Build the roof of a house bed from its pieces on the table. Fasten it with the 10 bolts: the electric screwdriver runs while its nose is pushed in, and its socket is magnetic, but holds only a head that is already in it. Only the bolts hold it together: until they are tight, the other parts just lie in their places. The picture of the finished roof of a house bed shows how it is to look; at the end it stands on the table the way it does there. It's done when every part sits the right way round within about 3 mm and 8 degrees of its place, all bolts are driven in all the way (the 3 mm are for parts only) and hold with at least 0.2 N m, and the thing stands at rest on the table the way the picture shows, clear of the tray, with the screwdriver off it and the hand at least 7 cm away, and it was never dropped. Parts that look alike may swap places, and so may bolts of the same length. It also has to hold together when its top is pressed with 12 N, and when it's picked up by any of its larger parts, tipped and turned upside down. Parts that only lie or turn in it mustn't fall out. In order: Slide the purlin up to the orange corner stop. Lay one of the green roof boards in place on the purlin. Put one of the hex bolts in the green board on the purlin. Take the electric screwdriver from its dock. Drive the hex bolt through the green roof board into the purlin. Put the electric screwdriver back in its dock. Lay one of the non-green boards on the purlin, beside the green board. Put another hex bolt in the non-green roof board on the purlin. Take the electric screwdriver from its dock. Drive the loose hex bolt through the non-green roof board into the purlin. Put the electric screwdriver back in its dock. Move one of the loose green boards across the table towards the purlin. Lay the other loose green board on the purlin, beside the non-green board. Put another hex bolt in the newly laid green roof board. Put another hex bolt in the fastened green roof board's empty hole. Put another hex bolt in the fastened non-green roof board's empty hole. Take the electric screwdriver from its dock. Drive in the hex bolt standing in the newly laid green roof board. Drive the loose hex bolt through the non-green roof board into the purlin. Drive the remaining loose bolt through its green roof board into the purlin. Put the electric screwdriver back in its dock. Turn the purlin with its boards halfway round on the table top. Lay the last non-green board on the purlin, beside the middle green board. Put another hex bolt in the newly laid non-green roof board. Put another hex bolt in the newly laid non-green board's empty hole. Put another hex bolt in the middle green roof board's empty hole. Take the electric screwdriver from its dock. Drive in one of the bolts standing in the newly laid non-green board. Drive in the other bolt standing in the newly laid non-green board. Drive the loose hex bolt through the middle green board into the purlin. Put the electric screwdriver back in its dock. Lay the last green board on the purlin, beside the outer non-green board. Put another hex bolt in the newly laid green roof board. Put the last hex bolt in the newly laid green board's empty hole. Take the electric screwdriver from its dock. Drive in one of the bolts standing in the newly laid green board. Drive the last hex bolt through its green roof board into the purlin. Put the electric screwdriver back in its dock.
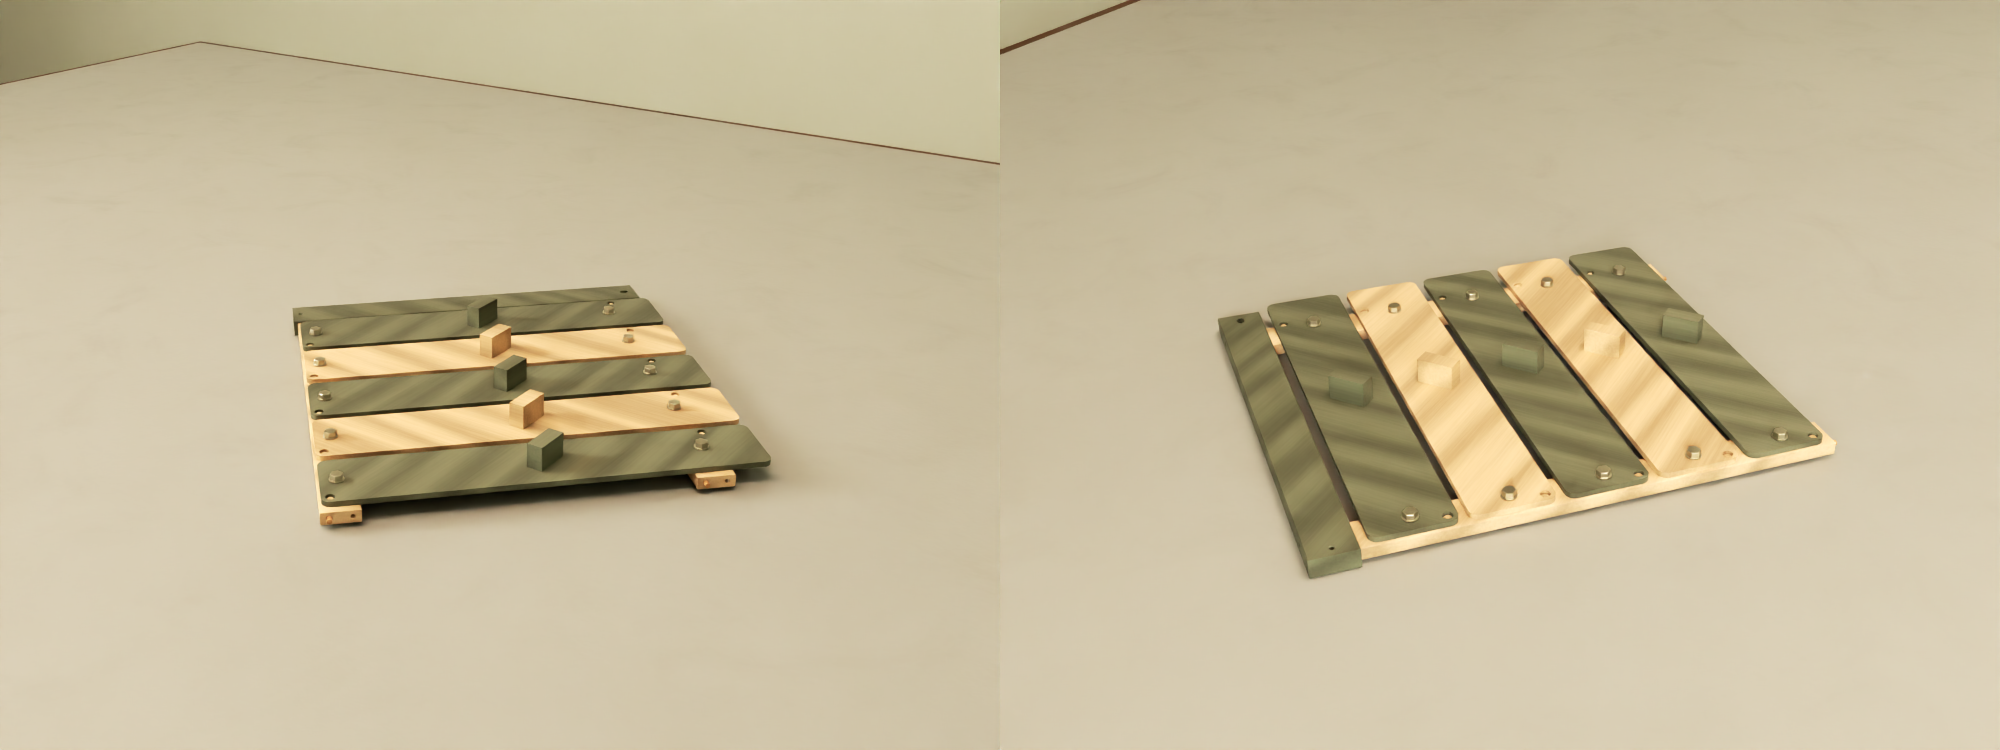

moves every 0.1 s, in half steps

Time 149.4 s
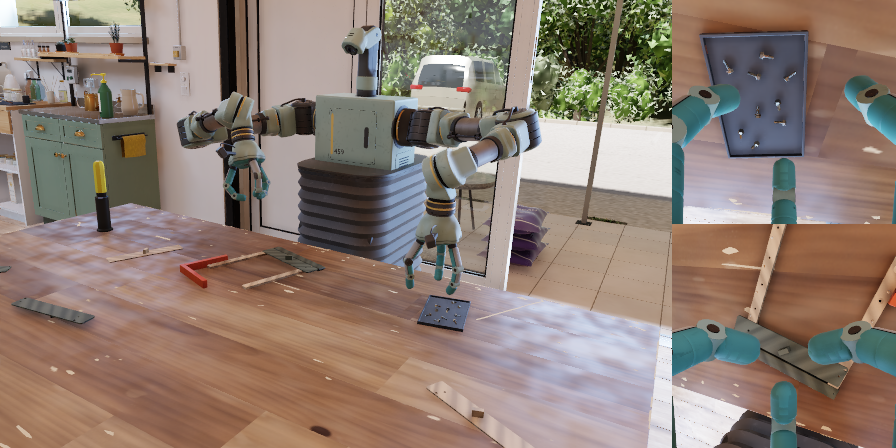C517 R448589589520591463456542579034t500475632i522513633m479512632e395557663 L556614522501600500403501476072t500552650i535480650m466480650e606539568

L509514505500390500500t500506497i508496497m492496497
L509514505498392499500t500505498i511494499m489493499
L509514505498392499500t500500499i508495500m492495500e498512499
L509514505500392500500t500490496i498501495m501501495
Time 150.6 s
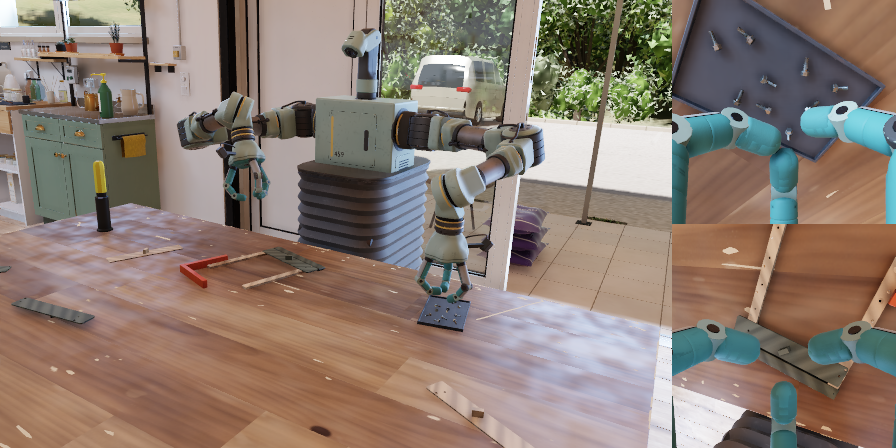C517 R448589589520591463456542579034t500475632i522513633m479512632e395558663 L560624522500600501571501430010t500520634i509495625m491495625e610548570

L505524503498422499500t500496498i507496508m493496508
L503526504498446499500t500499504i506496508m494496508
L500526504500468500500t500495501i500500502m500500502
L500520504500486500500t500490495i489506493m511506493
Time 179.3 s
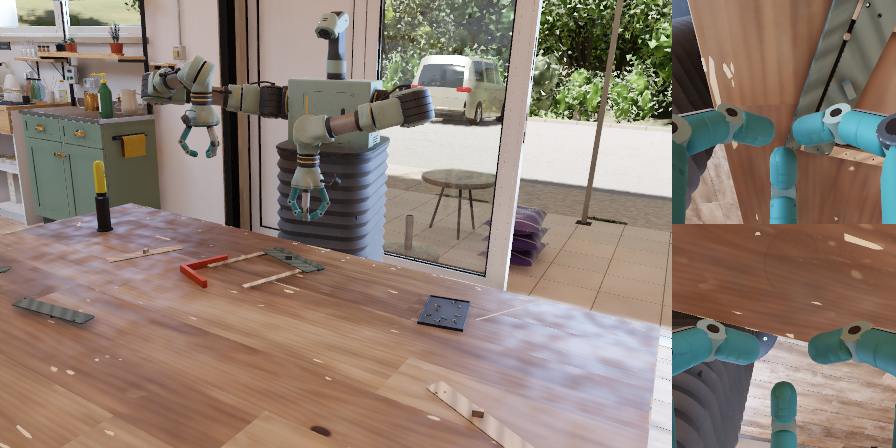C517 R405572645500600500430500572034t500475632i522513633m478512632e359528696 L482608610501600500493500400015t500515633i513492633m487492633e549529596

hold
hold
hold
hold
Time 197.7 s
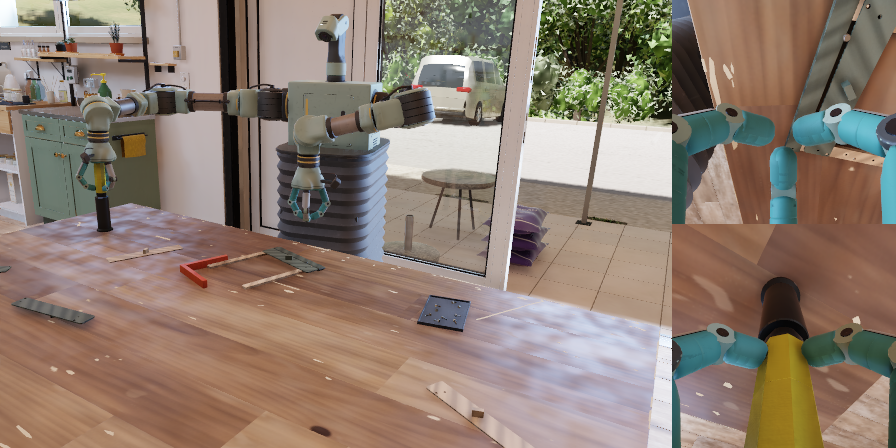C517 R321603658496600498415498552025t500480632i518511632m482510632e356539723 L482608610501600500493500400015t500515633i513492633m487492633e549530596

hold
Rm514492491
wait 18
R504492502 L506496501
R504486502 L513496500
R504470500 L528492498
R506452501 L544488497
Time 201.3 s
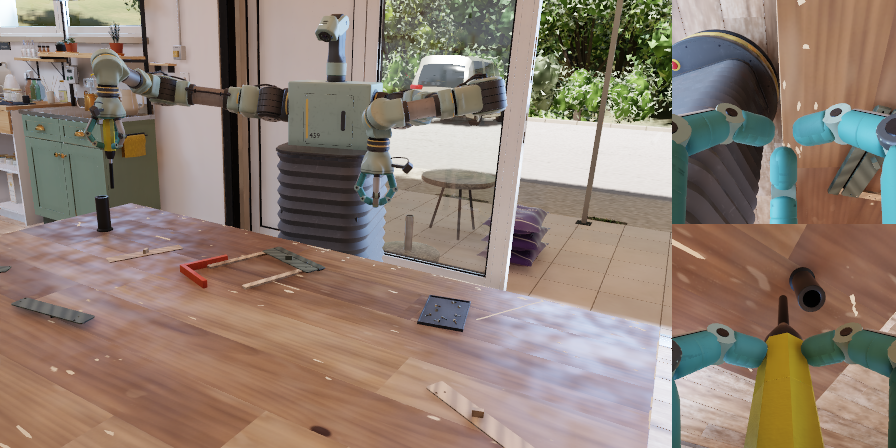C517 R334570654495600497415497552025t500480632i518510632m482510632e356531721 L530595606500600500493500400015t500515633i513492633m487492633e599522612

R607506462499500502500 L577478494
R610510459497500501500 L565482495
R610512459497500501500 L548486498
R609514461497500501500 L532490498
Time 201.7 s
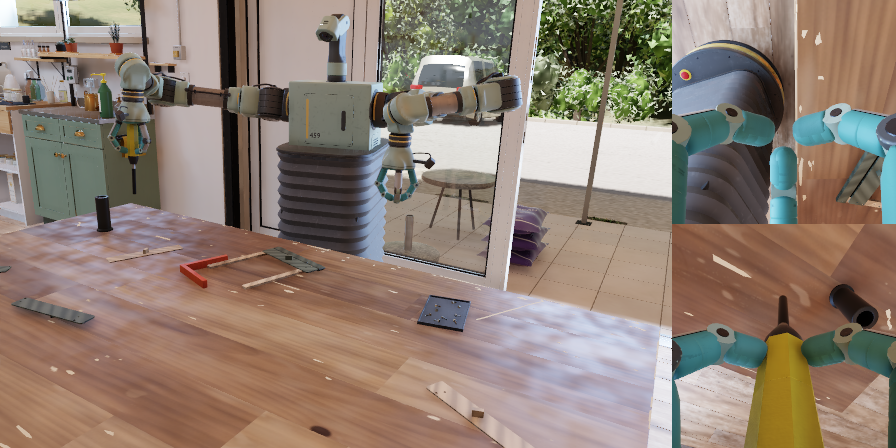C517 R355572646494600496415497552025t500480632i518510632m482510632e356532717 L542592604500600500493500400015t500515633i513492633m487492633e611521621

R607514462497500501500 L518492500
R607512462
R606512459497500501500i486492490
R607512460497500501500e509512424 L502498501
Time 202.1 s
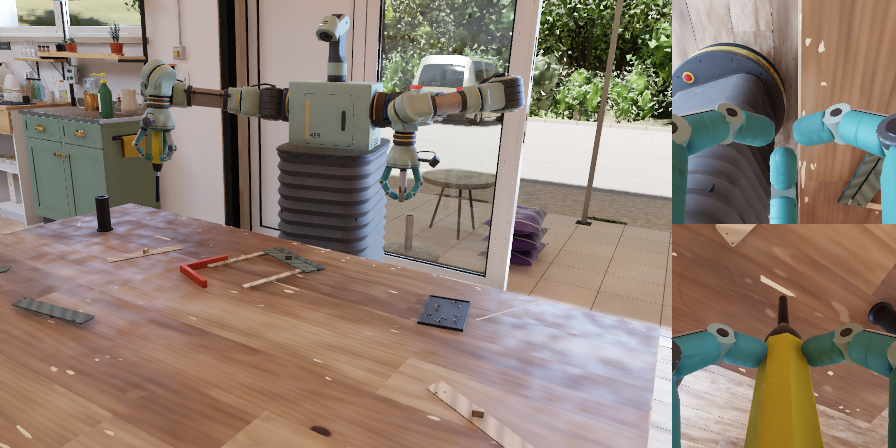C517 R374576638493600495415496552025t500480632i518510632m482510632e357532707 L545591604501600500493500400015t500515633i513492633m487492633e612521622

R607512460497500501500
R610510459497500501500
R607510460497500501500
R607508460497500501500
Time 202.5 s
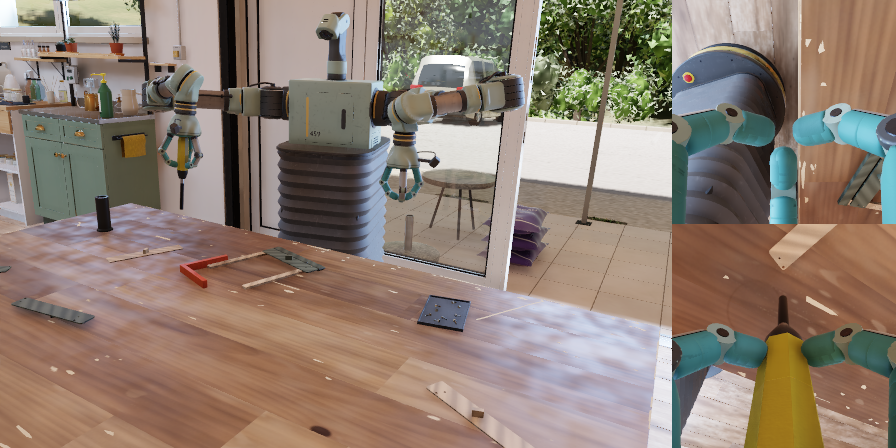C517 R395578630491599494415496552025t500480632i518510632m482510632e360534690 L545591604501600500493500400015t500515633i513492633m487492633e612520622

R606508464497500501500
R604510463
R602510462497500501500
R602510462497500501500
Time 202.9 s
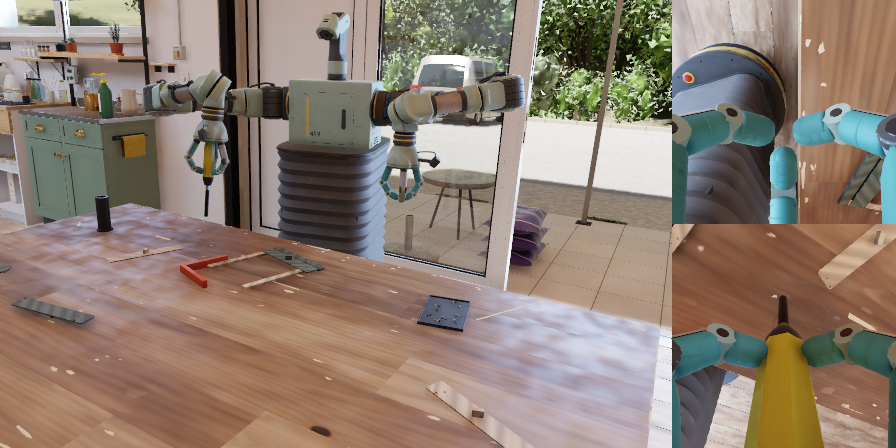C517 R414581623490599493415496553025t500480632i518510632m482510632e368535672 L545591604501600500493500400015t500515633i513492633m487492633e612520622

R605510461
R607510462497500501500
R607512462497500501500
R606512464496500503500
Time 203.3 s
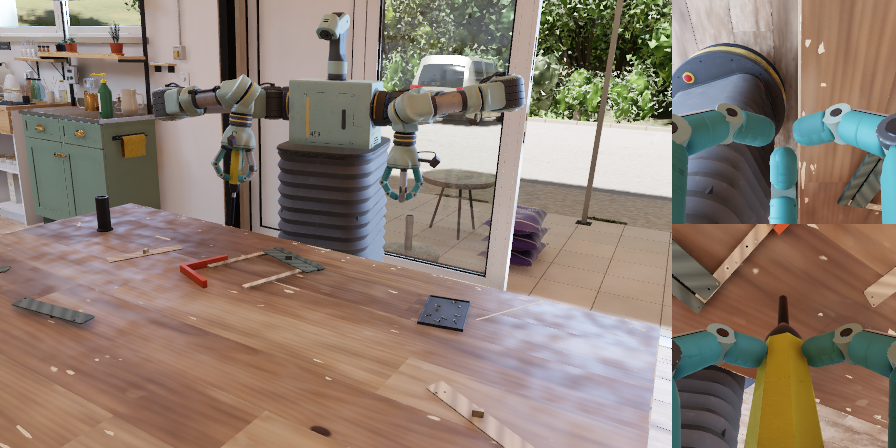C517 R434584615489599491415495553025t500480632i518511632m482510632e381536655 L545591604501600500493500400015t500515633i513492633m487492633e612520622

R606514464m513492490e588518423
R608512463496500500500
R608510463497500501500
R607504462
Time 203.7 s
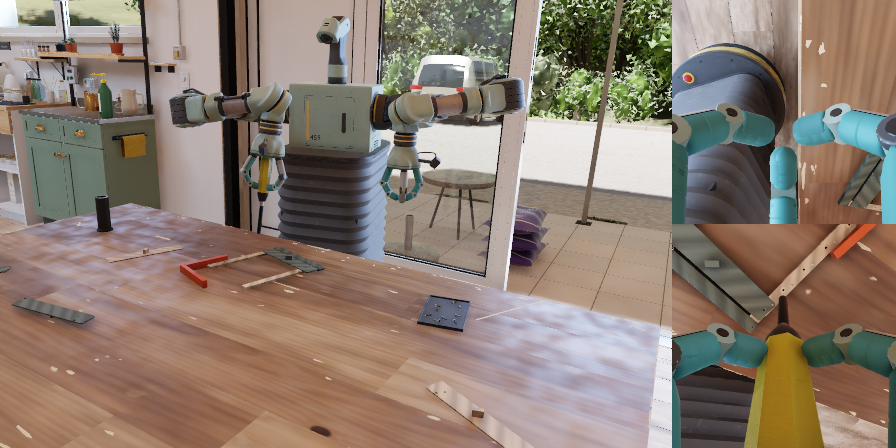C517 R455587607488599490415495553025t500480632i518511632m482510632e398539641 L545591604500600500493500400015t500515633i513492633m487492633e612522622

R605508466496498503500e598490448
R605510466i486491490
R601508464496500500500
R596514465496500500500
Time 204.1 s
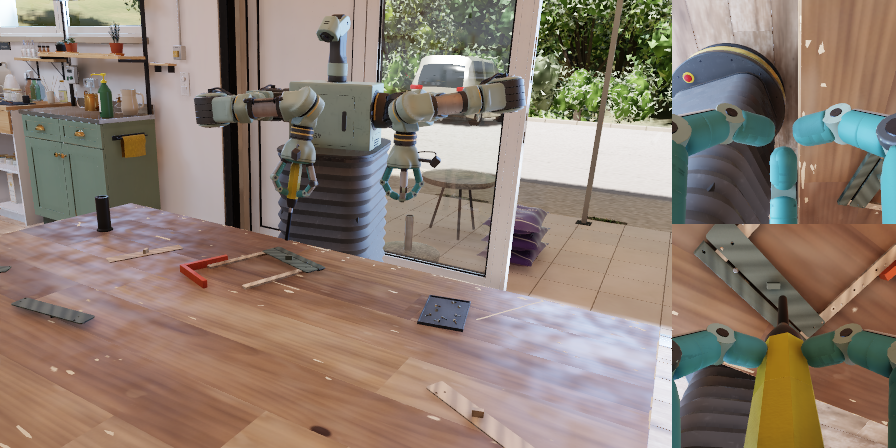C517 R475589599487598489415494553025t500480632i518510632m482510632e418537632 L545591604501600500493500400015t500515633i513492633m487492633e612521622

R580518471
R559524481
R534526490
R514526498
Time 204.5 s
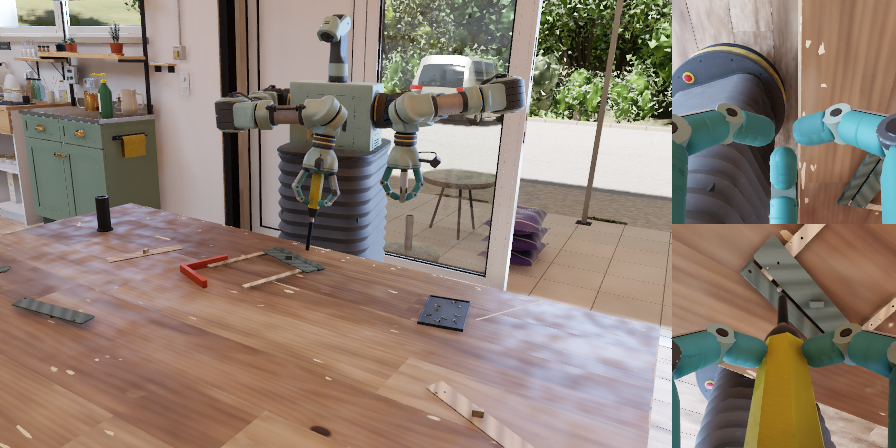C517 R487594595486598487415495553025t500480632i518510632m482510632e430540628 L545591604500600500493500400015t500515633i513492633m487492633e612521622

R502518501
R498508504i487491490e503500499
hold
hold
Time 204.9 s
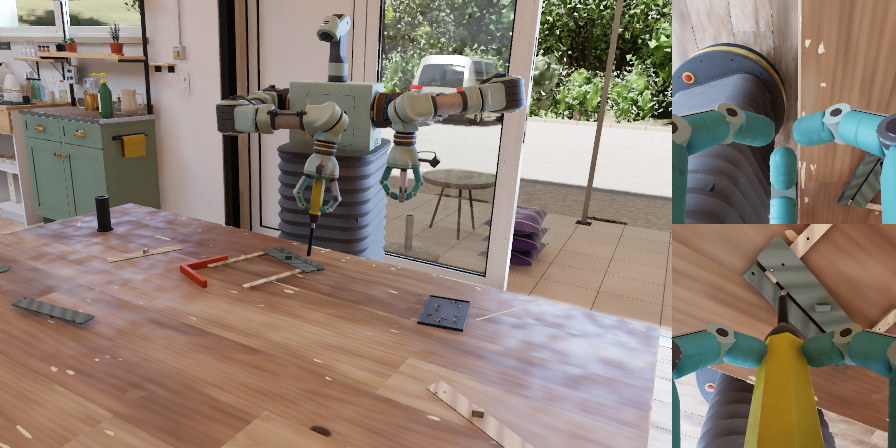C517 R488597594486598487415495553025t500480632i518510632m482510632e431541628 L545591604501600500493500400015t500515633i513492633m487492633e612521622

hold
hold
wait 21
Ri487490490
hold
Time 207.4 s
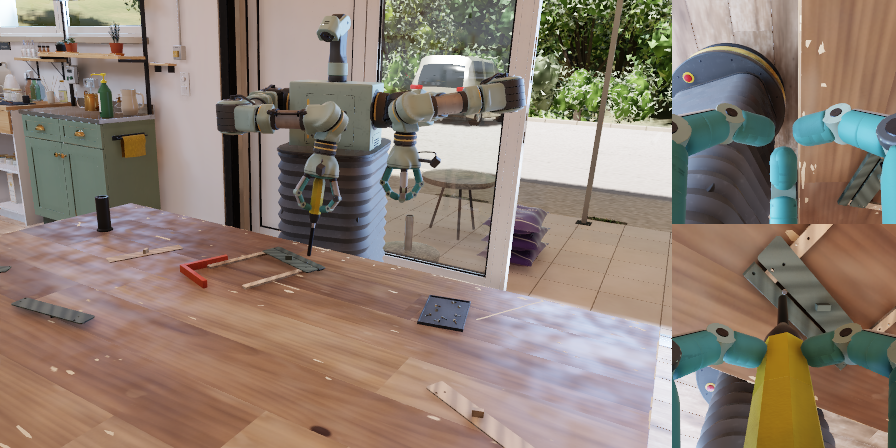C517 R488597594486598487415495552025t500480632i518510632m482510632e431541628 L545591604500600500493500400015t500515633i513492633m487492633e612521622

Rm513492491
hold
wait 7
R499498502
R497502501497500501500m512492491
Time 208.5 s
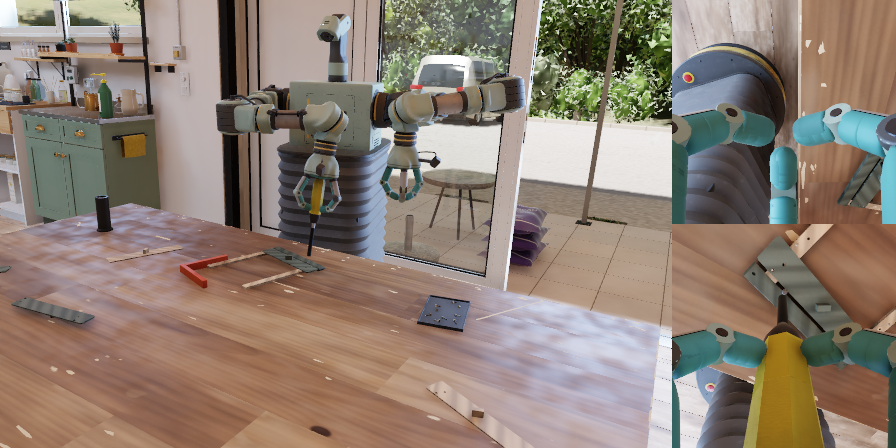C517 R488597594486598487415495553024t500480632i518510632m483510632e431541628 L545591604500600500493500400015t500515633i513492633m487492633e612521622

R497508501
R497510501496500503500
R497510501
R497508501
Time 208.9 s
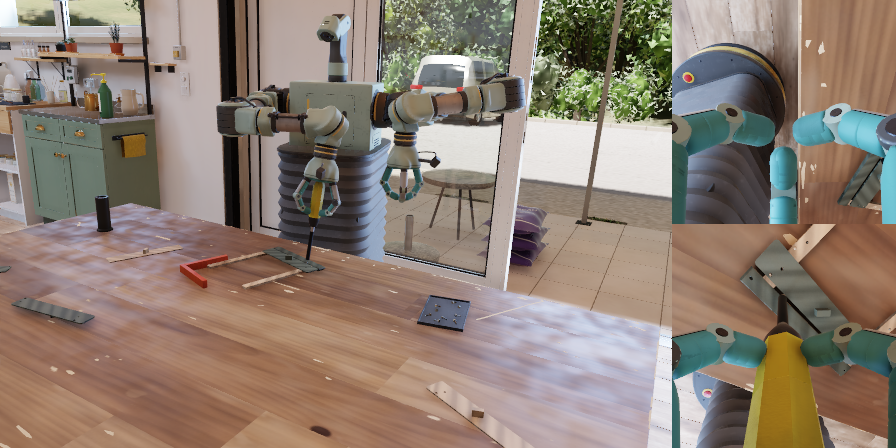C517 R487600594485598485415495553025t500480632i518510632m483510632e431542628 L545591604500600500493500400015t500515633i513492633m487492633e612521622

R497506501
R497504501
R499502502
R498502504
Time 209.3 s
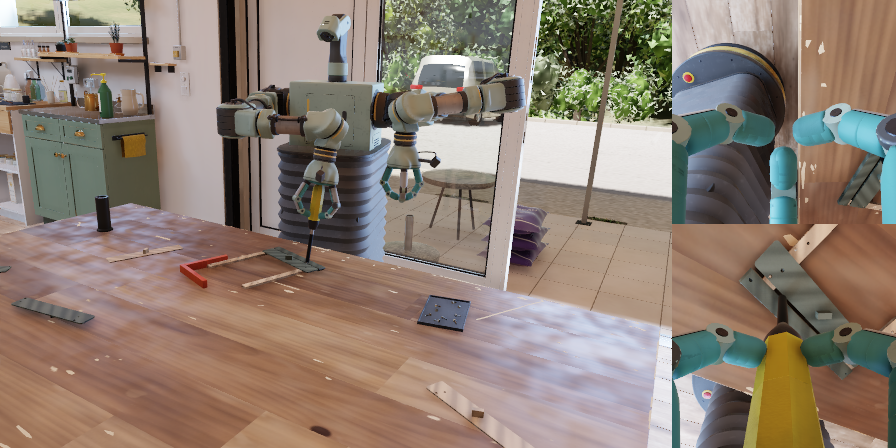C517 R487601594485598485415495553025t500480632i518510632m483510632e431543628 L545591604500600500493500400015t500515633i513492633m487492633e612521622

R498502504
hold
hold
hold
hold
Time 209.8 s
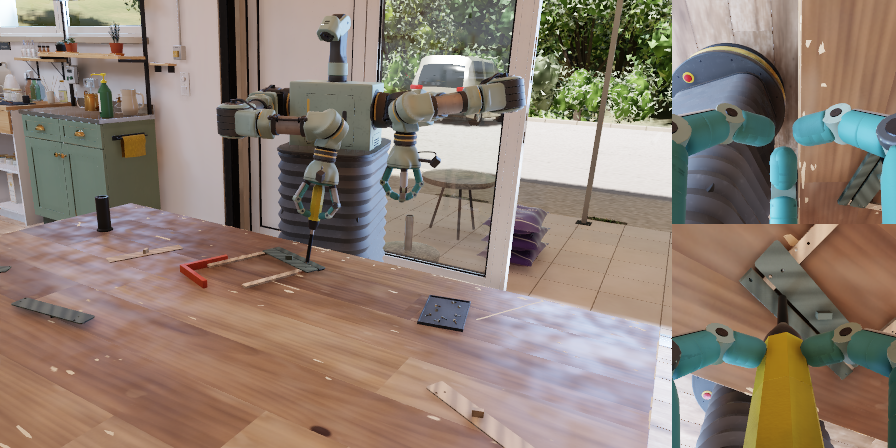C517 R487602594485598485415495553025t500480632i518510632m483510632e431543628 L545591604500600500493500400015t500515633i513492633m487492633e612521622

hold
hold
hold
hold
R496504503
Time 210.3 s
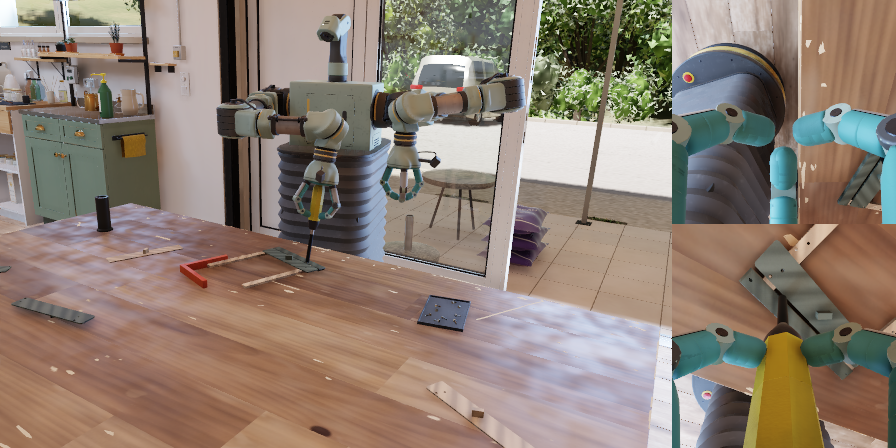C517 R487602594485598485415495553025t500480632i518510632m483510632e431543628 L545591604500600500493500400015t500515633i513492633m487492633e612521622

Rm512491491
R496506503
hold
hold
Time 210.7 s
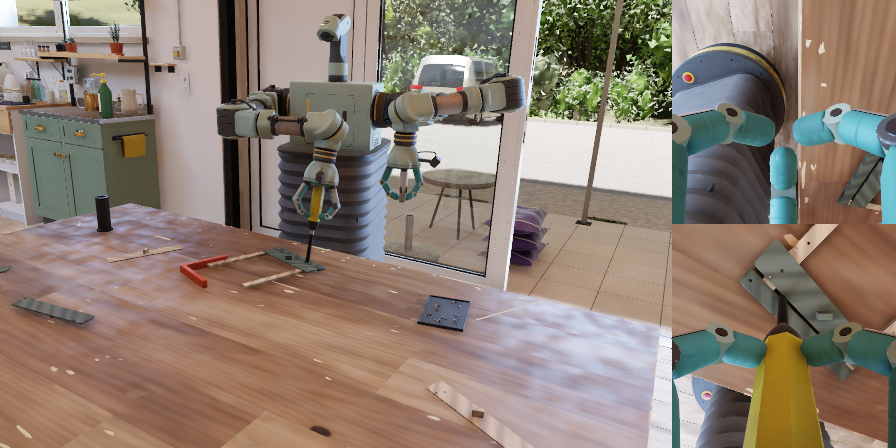C517 R487602594485598485415495553025t500479632i518510632m483510632e431544628 L545591604500600500493500400015t500515633i513492633m487492633e612521622

R496504503
R496506503
hold
Ri487491491
